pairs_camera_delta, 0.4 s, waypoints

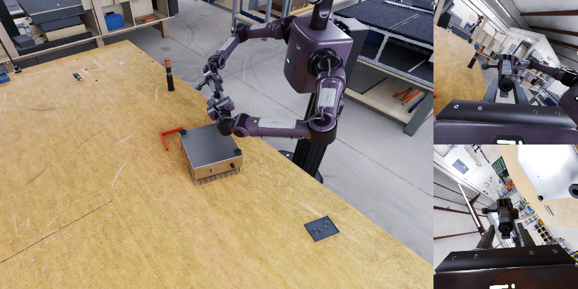R -1 -232 1227, 15 69 -70, 50 56 66, 48. L 2 -221 1213, -16 -69 70, 85 -45 -26, 32. Base. Camera 1748, 0 -71 -70

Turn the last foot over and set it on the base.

R: position x=-13 y=-52 z=+58 rotation rx=+6.1 ry=-0.8 rz=+0.7 | L: position x=-26 y=+76 z=-29 rotation rx=-26.9 ry=-1.6 rz=+5.1 grip=-4 | base forward=+0 left=+0 turn_left=+0.0
